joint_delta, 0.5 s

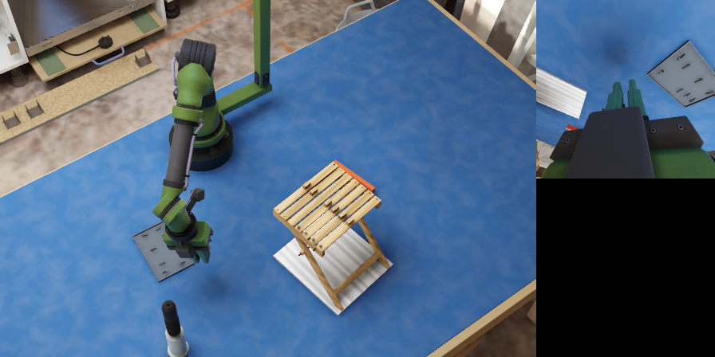R joints 19 25 -24 108 9 67 -32, 335 -201 92, 8 21 -97, -67 -71 -21, 12. Camera 1139 -574 1605, -48 33 -81, 57 82 0

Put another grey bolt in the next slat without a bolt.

R396498341596492302885500
